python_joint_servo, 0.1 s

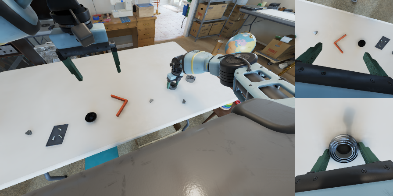R joints 105 36 -113 50 -77 64 4, 615 -398 15, 0 -1 -100, 14 -99 1, 75. L joints 128 16 -79 90 104 -105 78, 464 32 372, 0 0 -100, 0 100 0, 110. Torso joints 432. Base. Head -20 53. Camera 169 -25 574, 56 -21 -80, -34 -94 0
right.servo_j([1.830, 0.631, -1.968, 0.865, -1.344, 1.121, 0.069])
right.gripper.move(0.075)
left.servo_j([2.237, 0.275, -1.372, 1.574, 1.822, -1.830, 1.357])
left.gripper.move(0.110)
torso.move(0.432)
base.move(0.000, 0.000, 0.000)
head.move(-0.349, 0.926)

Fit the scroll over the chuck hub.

right.servo_j([1.831, 0.631, -1.968, 0.866, -1.344, 1.121, 0.070])
right.gripper.move(0.065)
base.move(0.000, 0.000, 0.001)
